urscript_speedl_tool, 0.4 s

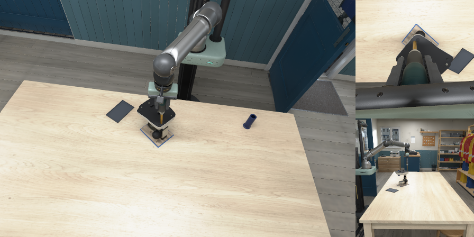R -3 686 538, 0 100 0, -100 0 0, 34. Base. Camera 1788, 8 82 57, 100 -9 0

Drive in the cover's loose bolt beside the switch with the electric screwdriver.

speedl(in_tool([-0.002, 0.000, 0.001, 0.00, 0.00, 0.00]), a=5)
rq_move(199)
set_base([0.000, 0.000, 0.000])
